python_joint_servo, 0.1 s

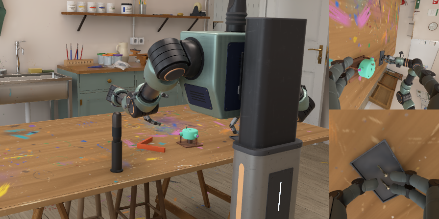R joints 10 45 92 45 -101 137, 453 -480 25, -1 0 -100, -71 -70 1, 18, tips 0 -18 130, 12 17 131, -12 18 131. L joints 50 -14 40 61 -86 94, 617 -118 154, -10 -93 -35, -1 -35 94, 110, tips 0 64 146, 12 -63 147, -12 -63 147. Torso joints 651. Base. Camera -908 937 553, 80 -56 -21, -57 -82 3
right.servo_j([0.170, 0.784, 1.601, 0.785, -1.765, 2.386])
right.gripper.move(0.018)
right.move_thumb(0.000, -0.018, 0.130)
right.move_index(0.012, 0.017, 0.131)
right.move_middle(-0.012, 0.018, 0.131)
left.servo_j([0.869, -0.238, 0.704, 1.058, -1.502, 1.637])
left.gripper.move(0.110)
left.move_thumb(0.000, 0.064, 0.146)
left.move_index(0.012, -0.063, 0.147)
left.move_middle(-0.012, -0.063, 0.147)
torso.move(0.651)
base.move(0.000, 0.000, 0.000)

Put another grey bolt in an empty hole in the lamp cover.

right.servo_j([0.164, 0.777, 1.591, 0.777, -1.749, 2.398])
right.gripper.move(0.014)
right.move_thumb(0.000, -0.015, 0.126)
right.move_index(0.012, 0.013, 0.128)
right.move_middle(-0.012, 0.014, 0.128)
